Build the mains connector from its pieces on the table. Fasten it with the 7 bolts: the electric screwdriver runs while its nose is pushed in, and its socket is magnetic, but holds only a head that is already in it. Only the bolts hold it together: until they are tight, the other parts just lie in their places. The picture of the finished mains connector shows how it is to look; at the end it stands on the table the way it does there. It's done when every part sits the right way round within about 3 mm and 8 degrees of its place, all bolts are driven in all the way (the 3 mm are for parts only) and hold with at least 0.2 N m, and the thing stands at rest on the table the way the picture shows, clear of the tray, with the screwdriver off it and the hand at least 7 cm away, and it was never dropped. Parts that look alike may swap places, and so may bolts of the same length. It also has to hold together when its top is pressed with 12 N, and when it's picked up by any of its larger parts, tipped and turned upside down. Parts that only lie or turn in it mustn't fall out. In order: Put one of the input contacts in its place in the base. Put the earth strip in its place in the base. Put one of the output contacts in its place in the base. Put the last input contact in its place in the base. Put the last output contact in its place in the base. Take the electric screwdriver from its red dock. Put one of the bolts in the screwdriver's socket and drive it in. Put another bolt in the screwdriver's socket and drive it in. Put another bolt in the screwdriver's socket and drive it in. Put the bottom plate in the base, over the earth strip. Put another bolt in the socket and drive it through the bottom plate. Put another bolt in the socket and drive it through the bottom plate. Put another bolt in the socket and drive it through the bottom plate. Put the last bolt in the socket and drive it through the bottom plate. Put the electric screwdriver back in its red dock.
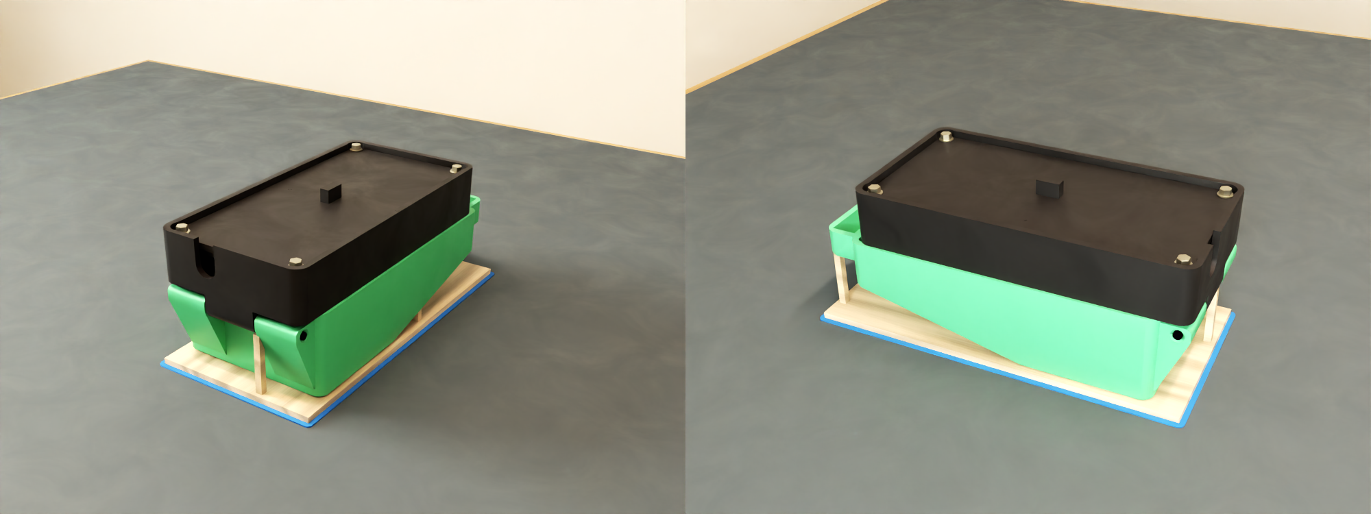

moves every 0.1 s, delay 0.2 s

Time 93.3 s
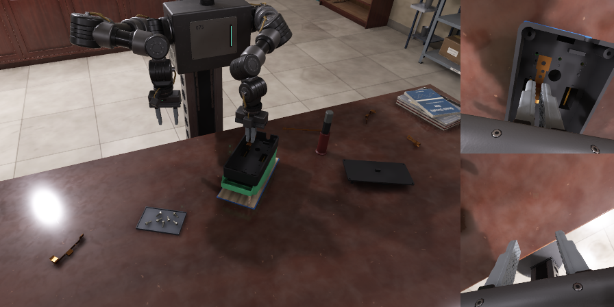C540 R444690518501600500400501498050e385604528 L522702508500600500592500460007e544619565

hold
hold
hold
hold
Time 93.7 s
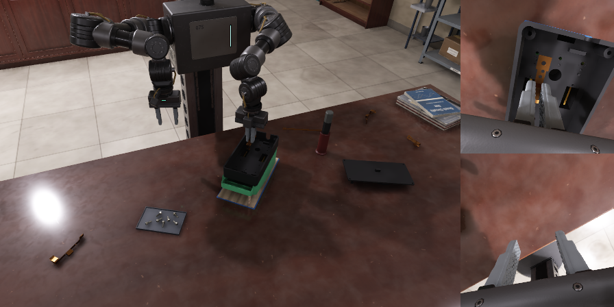C540 R444689518501600500400501498050e385604528 L522702508500600500592500460007e544619564

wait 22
L499502501
L498503502
L498505502
L498505502
L498505503
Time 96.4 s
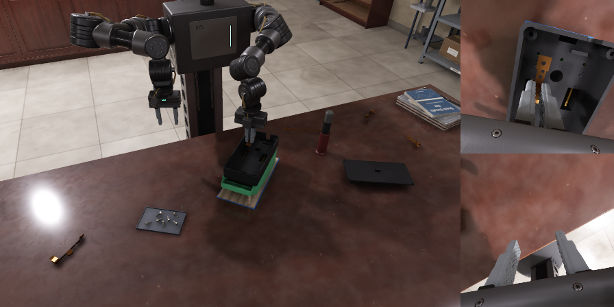C540 R444690518501600500400501498050e385604528 L521703508500600500592500460007e544619564

L498505503
L498505503
L498505502
L499505501
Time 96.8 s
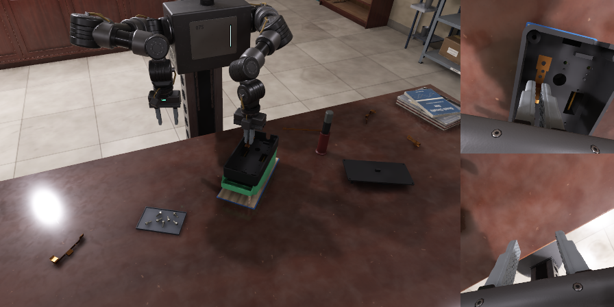C540 R444690518501600500400501498050e385604528 L520705509500600500592500460007e545620564

L500506500
L500506500
L500506500
L500506500
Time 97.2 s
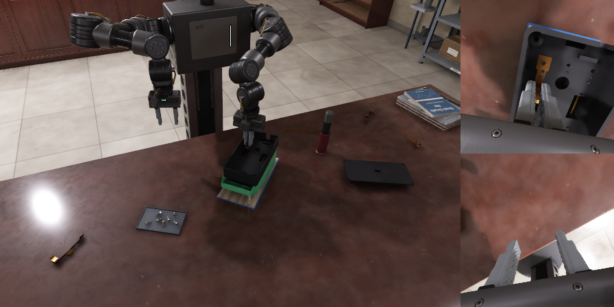C540 R444690518501600500400501498050e385604528 L520708509500600500592500460007e545622564

L500505500
L500503500
L500503500
L500503500
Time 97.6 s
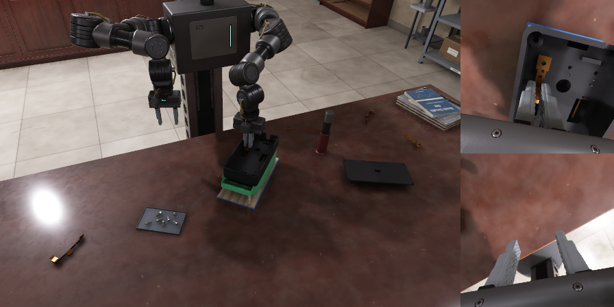C540 R444690518501600500400501498050e385604528 L520710509500600500592500460007e545623564

L500503501
L500502501
L500504501
L500500500
